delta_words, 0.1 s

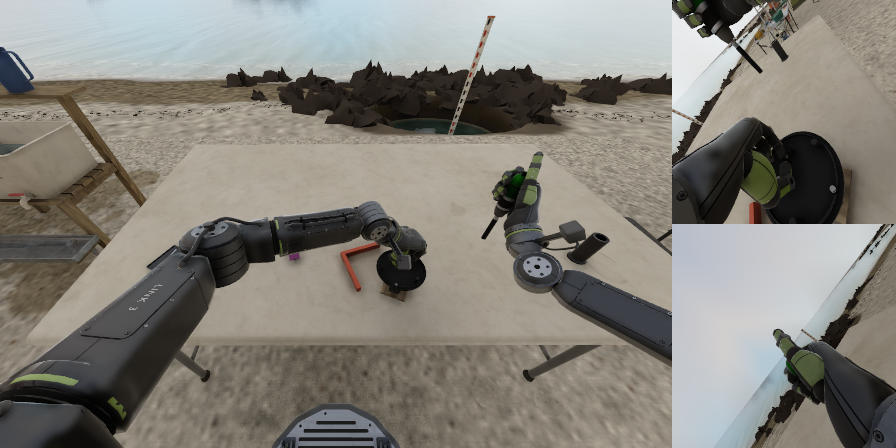R 342 292 448, -54 -20 81, 84 -22 51, 0, tips 68 94 80, 22 47 83, 6 36 71, -12 35 71, -28 43 74. L 189 531 378, 7 100 2, -93 7 -35, 1, tips 18 -35 107, 19 -56 108, 7 -45 65, -10 -42 58, -21 -41 52. Base. Head 0 45. Camera 594, 0 71 71, 100 0 0

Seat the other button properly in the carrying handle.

R right 0 tipaway 0t496502500i500499498m500502498r500501497l500500498 L left 2 near 1 close 1t500495497i501504498m500500500r500501501l500500500 B500500500
